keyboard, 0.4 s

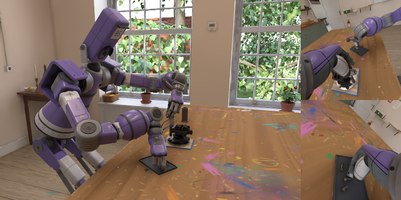R 40 497 896, 1 100 0, 12 0 -99, 0, tips 18 40 105, 19 54 107, 6 45 62, -10 43 56. L 91 352 1181, -36 93 -12, -18 5 98, 15, tips 18 -31 125, 23 -61 125, 7 -62 125, -10 -41 65. Base. Camera 1256, 0 22 97, 100 1 0

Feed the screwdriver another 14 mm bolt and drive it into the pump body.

L> r1 thumb 3 3 1 index 0 -1 0 middle 0 -3 1
